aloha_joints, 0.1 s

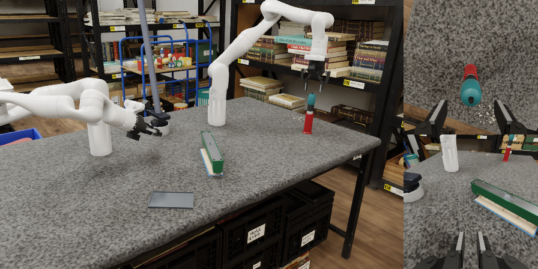R joints -65 87 -93 119 36 58 66, 345 -209 158, -22 82 -54, 97 26 0, 17. L joints -75 46 -73 82 43 83 71, 442 625 241, 0 -1 -100, -93 -37 0, 64. Camera 1412 -773 628, -75 55 -37, 59 81 1
[-1.304, 0.801, -1.268, 1.439, 0.754, 1.449, 1.231, 0.75, -1.130, 1.525, -1.616, 2.072, 0.630, 1.018, 1.148, 0.20]

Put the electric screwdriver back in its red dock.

[-1.297, 0.782, -1.274, 1.390, 0.733, 1.500, 1.253, 0.75, -1.130, 1.525, -1.617, 2.072, 0.630, 1.018, 1.148, 0.20]
